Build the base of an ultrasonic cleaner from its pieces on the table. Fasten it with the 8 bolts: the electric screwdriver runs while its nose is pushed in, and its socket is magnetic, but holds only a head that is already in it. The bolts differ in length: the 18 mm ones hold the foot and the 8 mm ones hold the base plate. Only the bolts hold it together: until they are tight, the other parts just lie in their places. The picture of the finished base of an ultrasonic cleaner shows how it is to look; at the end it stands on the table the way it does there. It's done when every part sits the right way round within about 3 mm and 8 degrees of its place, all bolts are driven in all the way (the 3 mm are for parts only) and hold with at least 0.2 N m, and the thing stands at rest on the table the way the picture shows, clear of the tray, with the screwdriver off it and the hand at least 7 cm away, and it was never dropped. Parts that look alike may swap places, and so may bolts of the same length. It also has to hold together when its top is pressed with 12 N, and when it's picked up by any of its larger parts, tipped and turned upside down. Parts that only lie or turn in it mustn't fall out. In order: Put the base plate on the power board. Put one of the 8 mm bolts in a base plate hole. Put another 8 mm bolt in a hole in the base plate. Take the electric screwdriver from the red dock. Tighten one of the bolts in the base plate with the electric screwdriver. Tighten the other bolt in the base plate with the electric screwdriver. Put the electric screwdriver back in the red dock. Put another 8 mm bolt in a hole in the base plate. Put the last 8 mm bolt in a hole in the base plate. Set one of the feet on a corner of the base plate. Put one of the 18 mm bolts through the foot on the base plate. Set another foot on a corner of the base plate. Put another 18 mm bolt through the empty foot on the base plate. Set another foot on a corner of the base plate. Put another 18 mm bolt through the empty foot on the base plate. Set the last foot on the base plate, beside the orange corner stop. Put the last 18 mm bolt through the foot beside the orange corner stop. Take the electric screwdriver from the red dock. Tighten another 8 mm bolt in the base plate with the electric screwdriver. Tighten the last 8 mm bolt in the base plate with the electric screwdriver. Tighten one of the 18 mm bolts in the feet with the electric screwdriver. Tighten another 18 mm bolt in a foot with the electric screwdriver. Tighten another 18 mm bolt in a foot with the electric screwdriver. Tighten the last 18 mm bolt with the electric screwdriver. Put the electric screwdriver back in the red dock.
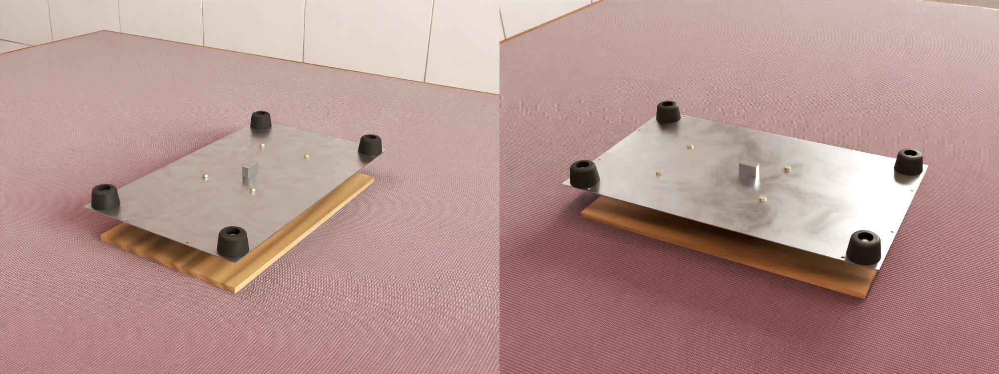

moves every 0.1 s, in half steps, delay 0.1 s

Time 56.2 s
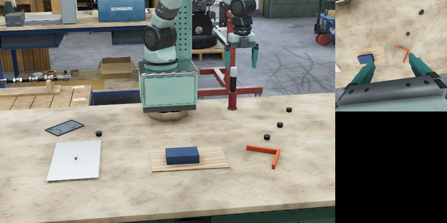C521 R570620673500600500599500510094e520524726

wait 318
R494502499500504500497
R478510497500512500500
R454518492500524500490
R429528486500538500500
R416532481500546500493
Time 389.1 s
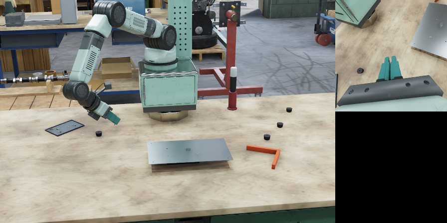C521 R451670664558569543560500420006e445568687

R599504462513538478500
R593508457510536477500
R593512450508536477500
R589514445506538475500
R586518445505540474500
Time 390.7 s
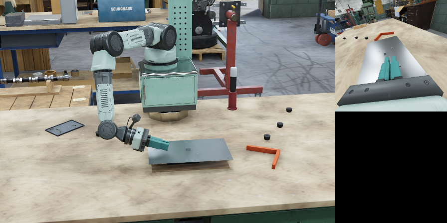C521 R499684635596527492492500400006e442597680

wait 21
R503502490
R505506476
R507506472
R504504479
R503504488
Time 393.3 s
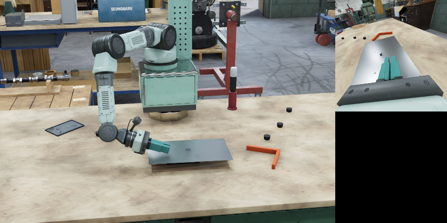C521 R500685631596527493492500400006e444599678

R501506494
R500506497
hold
R500500500
hold
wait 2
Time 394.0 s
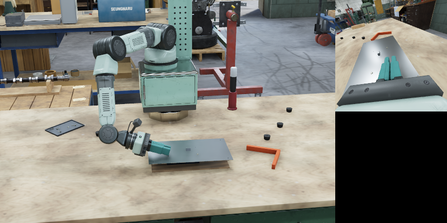C521 R500686630596527492492500400006e444601678

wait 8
R500502500
R500504500
R500506500
R500506500
R500506500
hold
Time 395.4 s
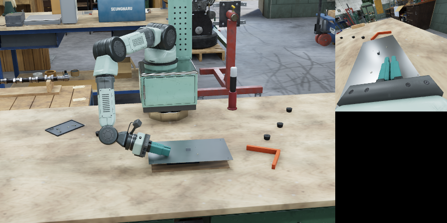C521 R500687630596527492492500400006e444602678

R501502502
R501502502
R500502500
R500502500
R500502500
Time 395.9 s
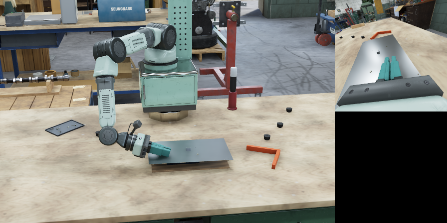C521 R500688630596527492492500400006e444603678

hold
R502504499
hold
R502502499
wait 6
Re492502503
hold
hold
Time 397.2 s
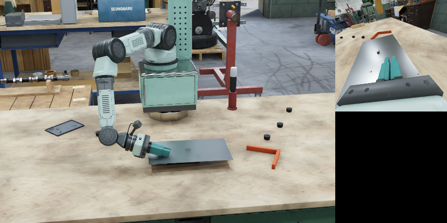C521 R500688630596527493492500400006e444603678

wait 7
R500500500500500500518
hold
hold
hold
hold
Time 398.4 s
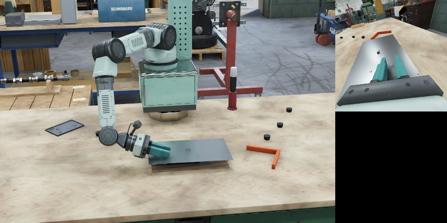C521 R500688630596527493492500400024e444603678

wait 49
R500492500
R498474501
R489458508501504504500
R468456527501510512500
R444460545503516518505
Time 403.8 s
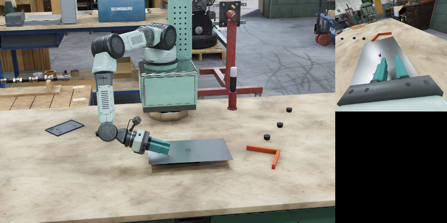C521 R498682631595530490490500401024e441592681

R427468555504520522500
R420474560505522526500
R425478559506522525500
R423482558508522524500
R420488553508522524500
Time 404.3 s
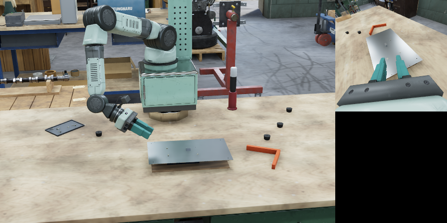C521 R480674645584548476472500404029e435572693

R416494548510520523500
R411496545510520520503
R410498543510520520500
R410498540511520522500
R412498536513520520500
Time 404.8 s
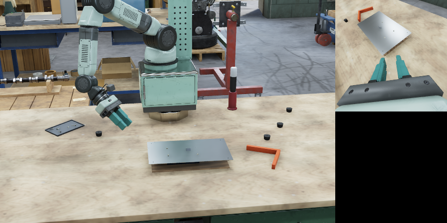C521 R454672660564568465451501413032e433555707

R408500537513520520500
R409504541514522519500
R411506547516522521500
R418510554517522522503
R425512559518524521500
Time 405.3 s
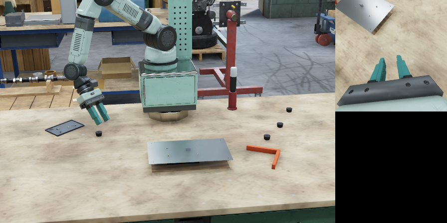C521 R430673672542583464434501424032e434550712

R428514567520526520495
R432516569522524519500
R434518572522524519500
R436520578523524518500
R443522581522524516500
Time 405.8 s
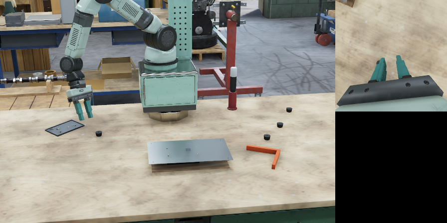C521 R410677691519595474418500442030e434548714

R441526582524522515500
R439530579522522513500
R434534572524522512500
R437536560522520509500
R450540543516516508500
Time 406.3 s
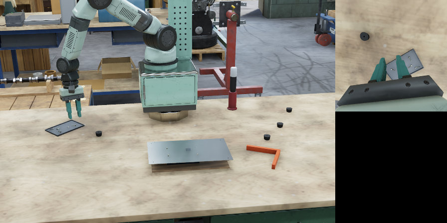C521 R395684711504600491409501459030e431554711

R468542527512510506500
R486536511
R496524498
R499512498
hold
